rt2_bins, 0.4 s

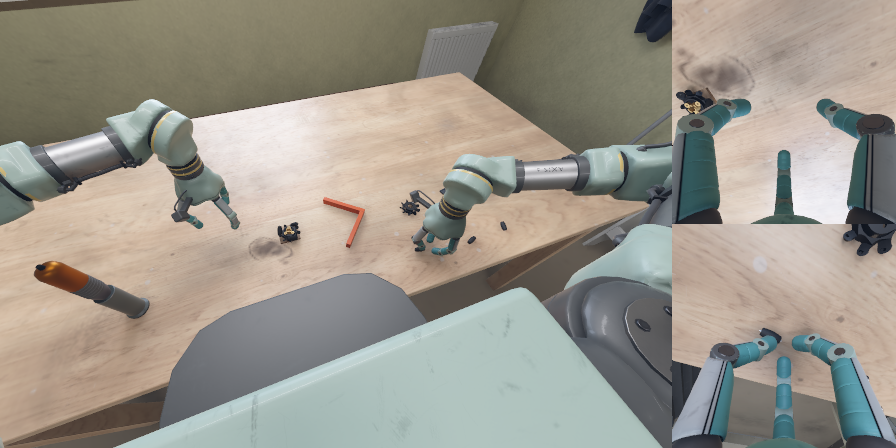R 311 -364 787, 0 0 -100, -16 -99 0, 21, tips 0 -18 146, 16 10 147, -16 9 146. L 527 133 858, -1 0 -100, -16 99 0, 83, tips 0 50 147, 43 -25 146, -43 -25 146. Base. Camera 93 -25 1334, 54 -19 -82, -33 -94 0

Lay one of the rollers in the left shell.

0 136 127 128 128 128 128 214 128 126 128 128 128 128 128 128 128 128 128 128 128 128 128 105 128 128 128 128 128 128 128 128 128 128 128 128
